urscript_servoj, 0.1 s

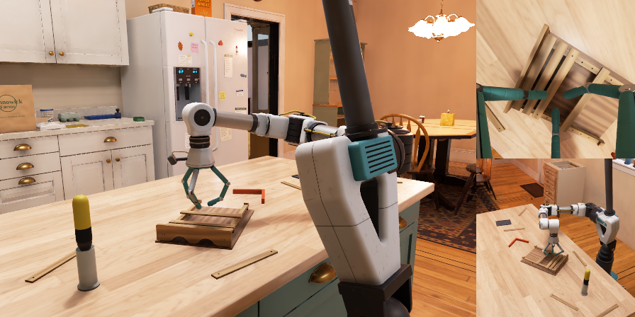R joints 105 27 -80 93 -89 100 -55, 569 -21 66, 0 0 -100, 51 -86 0, 33, tips 0 -23 167, 20 12 167, -20 12 167. Torso joints 165. Base. Camera -252 648 446, 69 -69 -20, -71 -70 -1
servoj([1.8336, 0.4788, -1.3955, 1.6271, -1.5620, 1.7506, -0.9574])
rq_move(207)
set_thumb([0.000, -0.023, 0.167])
set_index([0.020, 0.012, 0.167])
set_middle([-0.020, 0.012, 0.167])
set_torso([0.165])
set_base([0.000, 0.000, 0.0000])

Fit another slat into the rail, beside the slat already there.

servoj([1.8366, 0.4771, -1.3941, 1.6254, -1.5591, 1.7548, -0.9567])
rq_move(206)
set_thumb([0.000, -0.022, 0.167])
set_index([0.019, 0.012, 0.167])
set_middle([-0.019, 0.012, 0.167])
